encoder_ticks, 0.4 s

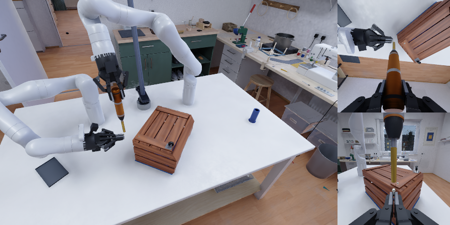R joints -66 77 -62 112 -18 50 123, 421 -222 184, 0 99 -15, 100 0 0, 2. L joints 62 45 -27 29 49 103 106, 422 -193 419, 47 7 -88, -14 99 1, 31. Camera 1016 -216 807, -71 29 -64, 36 93 3
1292,2927,1344,3320,1845,2619,3449,2,2751,2557,1743,2372,2604,3226,3249,31

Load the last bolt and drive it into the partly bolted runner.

1291,2927,1344,3320,1845,2619,3449,2,2760,2568,1746,2357,2608,3226,3250,1
